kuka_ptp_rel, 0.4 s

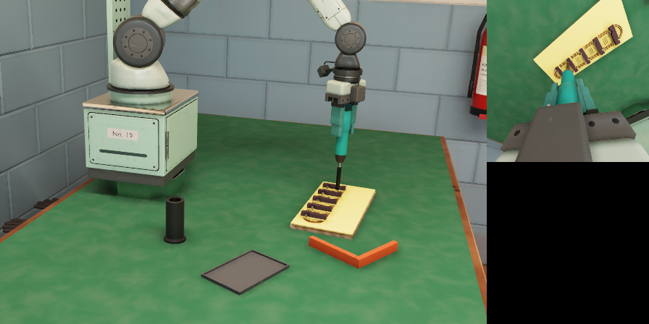R joints -18 40 -9 101 9 39 37, 487 65 185, 0 0 -100, -55 -84 0, 34. Camera 577 -1385 552, -21 93 -31, 97 24 4

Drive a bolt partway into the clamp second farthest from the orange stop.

PTP_REL {A1 -0.58, A2 0.50, A3 -0.38, A4 -0.78, A5 -0.35, A6 0.86, A7 0.63}
GRIP(0.3)
